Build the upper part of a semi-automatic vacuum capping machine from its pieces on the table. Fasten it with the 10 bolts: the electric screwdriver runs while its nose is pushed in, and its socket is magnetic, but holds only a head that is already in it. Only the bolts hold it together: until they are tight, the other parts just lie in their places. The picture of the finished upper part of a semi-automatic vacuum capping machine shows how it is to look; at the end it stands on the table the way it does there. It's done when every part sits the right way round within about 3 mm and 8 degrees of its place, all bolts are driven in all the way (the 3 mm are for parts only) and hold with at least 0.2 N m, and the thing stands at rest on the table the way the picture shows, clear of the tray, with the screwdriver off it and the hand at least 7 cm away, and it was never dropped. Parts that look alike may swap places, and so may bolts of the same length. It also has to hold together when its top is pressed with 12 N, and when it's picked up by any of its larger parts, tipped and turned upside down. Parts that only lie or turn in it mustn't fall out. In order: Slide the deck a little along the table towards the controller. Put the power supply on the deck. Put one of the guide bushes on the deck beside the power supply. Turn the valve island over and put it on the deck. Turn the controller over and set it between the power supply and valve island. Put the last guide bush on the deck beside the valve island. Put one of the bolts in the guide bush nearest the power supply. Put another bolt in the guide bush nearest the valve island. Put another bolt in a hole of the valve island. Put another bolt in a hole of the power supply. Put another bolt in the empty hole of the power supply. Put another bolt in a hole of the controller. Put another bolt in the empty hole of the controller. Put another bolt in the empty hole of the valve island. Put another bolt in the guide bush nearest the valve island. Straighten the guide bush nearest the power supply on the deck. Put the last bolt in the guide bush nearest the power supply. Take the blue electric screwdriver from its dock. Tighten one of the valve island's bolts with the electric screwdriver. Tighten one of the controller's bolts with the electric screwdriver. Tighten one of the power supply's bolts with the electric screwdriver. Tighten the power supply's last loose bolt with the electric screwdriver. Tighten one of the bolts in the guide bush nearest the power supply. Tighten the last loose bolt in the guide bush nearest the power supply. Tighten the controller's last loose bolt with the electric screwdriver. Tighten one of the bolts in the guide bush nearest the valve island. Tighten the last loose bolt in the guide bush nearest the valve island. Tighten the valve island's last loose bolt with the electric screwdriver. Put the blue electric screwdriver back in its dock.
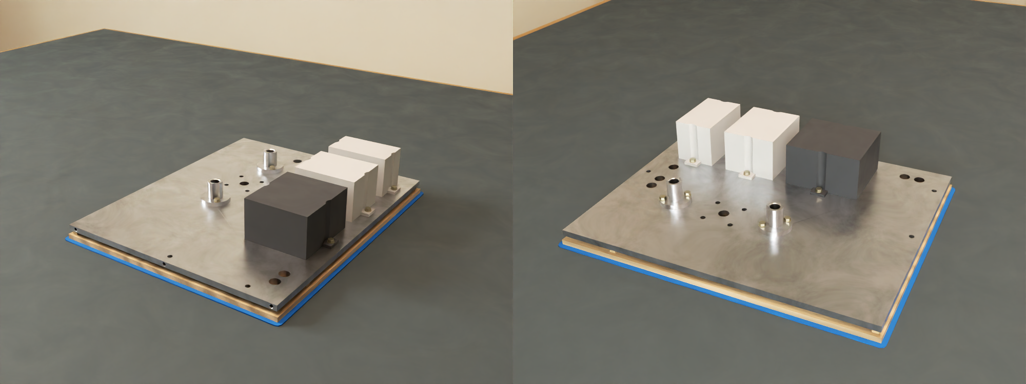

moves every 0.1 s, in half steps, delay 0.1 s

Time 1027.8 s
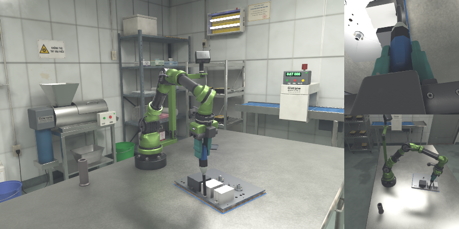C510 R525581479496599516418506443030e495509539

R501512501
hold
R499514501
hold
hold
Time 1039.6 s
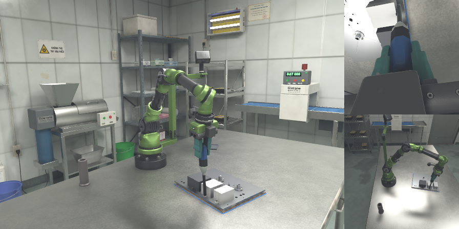C510 R525580479496599516418506443030e493509538

R509480477
R521474459
R530480451
R535490445
R533498453
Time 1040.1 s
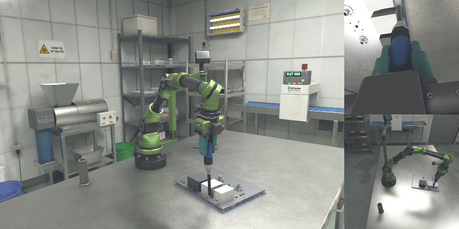C510 R529575471496599517418506443030e497515532

R524504470
R516504484
hold
hold
hold
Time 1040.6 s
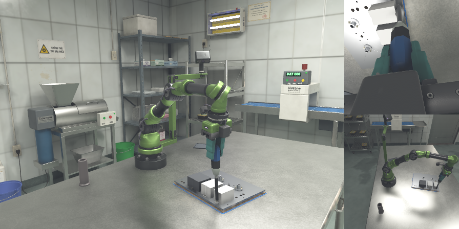C510 R534576465496599516418506443030e501525524

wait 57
R499500504
R497502508
R499502510
R501504507
hold
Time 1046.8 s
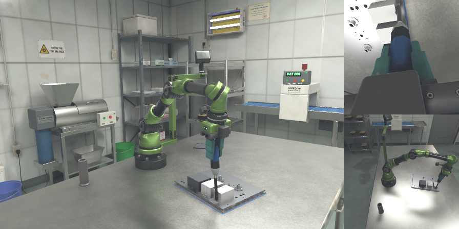C510 R534577466496599516418506443030e500523525

R500502500
hold
hold
hold
hold
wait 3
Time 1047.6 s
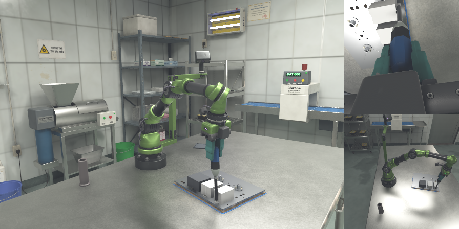C510 R534578466496599516418506443030e500522526

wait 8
R500500500
R501508501
R501516501
R500520503
R501526501
R501520501
